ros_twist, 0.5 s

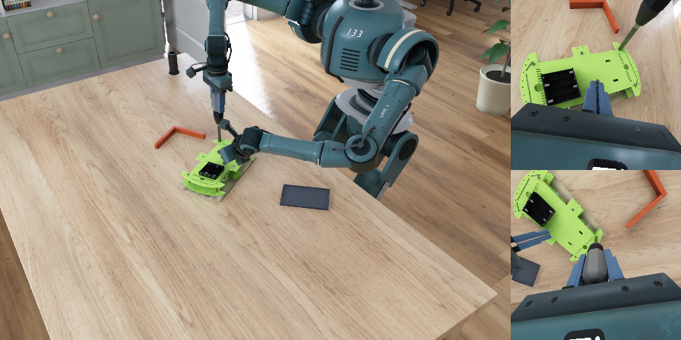R 450 -184 188, 3 0 -100, 2 -100 0, 31. L 495 -53 84, 0 -71 -70, -100 -5 6, 2. Base. Camera 1107 1067 1017, -43 -67 -61, -84 54 0

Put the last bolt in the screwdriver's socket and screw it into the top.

right_twist: {linear: {x: 0.001, y: 0.002, z: -0.004}, angular: {x: 0.00, y: 0.00, z: 0.00}}
right_gripper: {position: 0.000}
left_twist: {linear: {x: 0.007, y: -0.008, z: -0.047}, angular: {x: -0.02, y: -0.08, z: -0.05}}
left_gripper: {position: 0.000}
cmd_vel: {linear: {x: 0.000, y: 0.000}, angular: {z: 0.000}}
